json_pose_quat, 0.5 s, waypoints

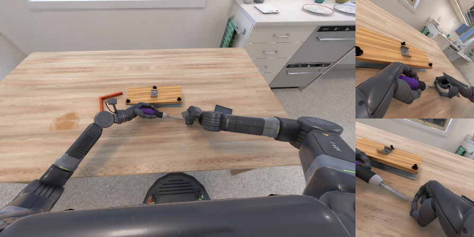R 445 -72 0, 5 38 -93, 100 -9 2, 0, tips 18 39 106, 19 51 108, 7 44 66, -10 41 59, -21 41 54. L 458 90 54, -17 -92 -35, -98 10 19, 23, tips 15 -28 124, 24 -66 125, 6 -66 124, -10 -43 56, -22 -41 51. Base. Head -3 53. Camera 108 -4 556, 53 -4 -85, -6 -100 1
{"right": {"position": [0.445, -0.072, 0.000], "rotation": [0.124, -0.723, -0.663, -0.149], "gripper": 0.000, "thumb": [0.018, 0.039, 0.106], "index": [0.019, 0.051, 0.108], "middle": [0.007, 0.044, 0.066], "ring": [-0.010, 0.041, 0.059], "little": [-0.021, 0.041, 0.054]}, "left": {"position": [0.458, 0.090, 0.054], "rotation": [0.471, 0.590, -0.573, 0.318], "gripper": 0.023, "thumb": [0.015, -0.028, 0.124], "index": [0.024, -0.066, 0.125], "middle": [0.006, -0.066, 0.124], "ring": [-0.010, -0.043, 0.056], "little": [-0.022, -0.041, 0.051]}, "base": [0.000, 0.000, 0.000], "head": [-0.059, 0.922]}

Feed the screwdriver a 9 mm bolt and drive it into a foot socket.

{"right": {"position": [0.445, -0.074, -0.003], "rotation": [0.124, -0.724, -0.663, -0.142], "gripper": 0.001, "thumb": [0.018, 0.041, 0.105], "index": [0.019, 0.049, 0.106], "little": [-0.021, 0.041, 0.053]}, "left": {"position": [0.456, 0.087, 0.053], "rotation": [0.472, 0.587, -0.573, 0.323], "gripper": 0.008, "thumb": [0.017, -0.049, 0.117], "index": [0.021, -0.055, 0.121], "middle": [0.006, -0.057, 0.121], "ring": [-0.010, -0.042, 0.056], "little": [-0.021, -0.041, 0.051]}}
